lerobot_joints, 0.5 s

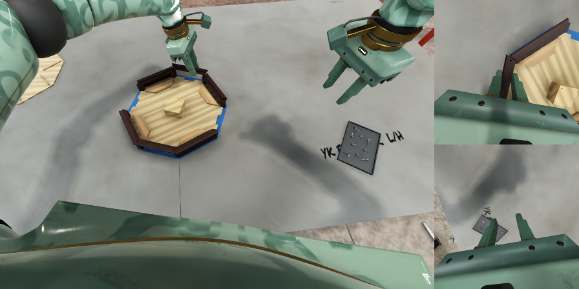R joints 116 48 -102 110 130 -102 153, 489 -219 175, 0 0 -100, 87 49 0, 40. L joints 100 19 -111 50 140 -79 130, 649 153 48, -3 -25 -97, -99 11 0, 21. Torso joints 238. Base. Camera 171 8 490, 43 6 -90, 14 -99 0
{"right_j1.pos": 116.2, "right_j2.pos": 48.2, "right_j3.pos": -102.5, "right_j4.pos": 109.7, "right_j5.pos": 129.8, "right_j6.pos": -102.3, "right_j7.pos": 152.6, "right_grip.pos": 36, "left_j1.pos": 99.8, "left_j2.pos": 18.7, "left_j3.pos": -110.8, "left_j4.pos": 49.7, "left_j5.pos": 139.8, "left_j6.pos": -78.9, "left_j7.pos": 130.3, "left_grip.pos": 19, "t1.pos": 238.3, "forward.pos": 0.0, "left.pos": 0.0, "turn_left.pos": 0.0}

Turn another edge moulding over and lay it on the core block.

{"right_j1.pos": 116.5, "right_j2.pos": 48.3, "right_j3.pos": -102.5, "right_j4.pos": 109.9, "right_j5.pos": 130.1, "right_j6.pos": -102.5, "right_j7.pos": 152.8, "right_grip.pos": 36, "left_j1.pos": 101.0, "left_j2.pos": 19.1, "left_j3.pos": -114.2, "left_j4.pos": 51.3, "left_j5.pos": 141.9, "left_j6.pos": -76.9, "left_j7.pos": 129.5, "left_grip.pos": 16, "t1.pos": 237.0, "forward.pos": 0.0, "left.pos": -0.2, "turn_left.pos": 0.0}
